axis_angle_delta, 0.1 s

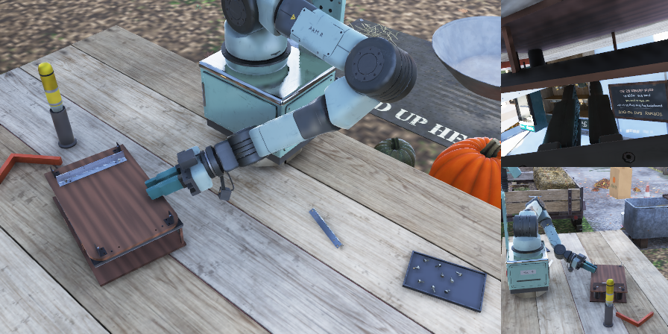R 365 -4 93, 79 -53 -32, 56 83 0, 14. Camera 835 708 871, -56 -51 -66, -67 75 -1

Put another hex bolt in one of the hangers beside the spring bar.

position: -0.2 0.0 -0.2; rotation: -0.62 -0.78 0.02 4.2
